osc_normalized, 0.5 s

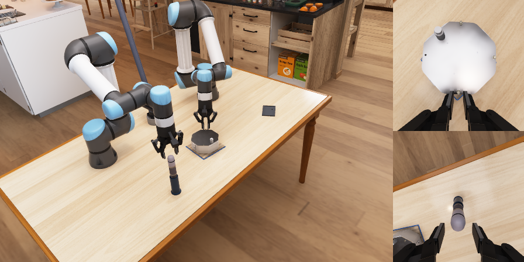R 534 -332 238, 0 0 -100, -34 -94 0, 50. L 367 66 88, 14 -20 -97, -77 -64 2, 19. Camera 1403 -985 1093, -59 56 -58, 72 69 -8

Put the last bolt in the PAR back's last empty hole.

[0.000, 0.000, 0.000, 0.000, 0.000, 0.000, -0.17, 0.046, 0.149, 0.131, 0.082, 0.067, 0.046, 0.69]
